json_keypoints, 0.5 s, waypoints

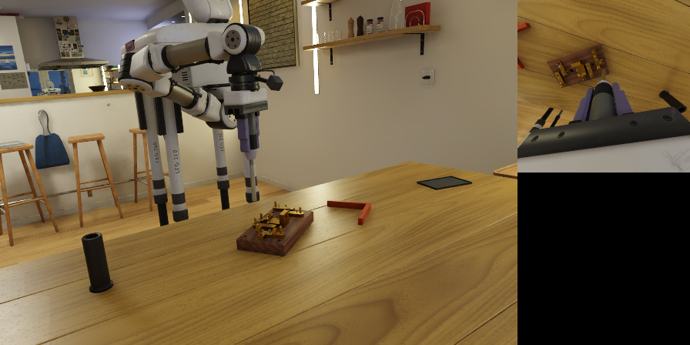R 701 -160 259, 0 0 -100, 50 -87 0, 31. Base. Camera 1426 -564 399, -84 49 -24, 52 85 -7
{"arm": {"points": [701.4, -159.7, 378.7, 688.3, -138.0, 258.7, 714.0, -182.4, 258.8]}, "base": [0.0, 0.0, 0.000]}

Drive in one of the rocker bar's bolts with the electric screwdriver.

{"arm": {"points": [702.3, -148.3, 343.6, 697.3, -139.7, 223.6, 707.4, -157.2, 223.6]}, "base": [0.0, 0.1, 0.000]}
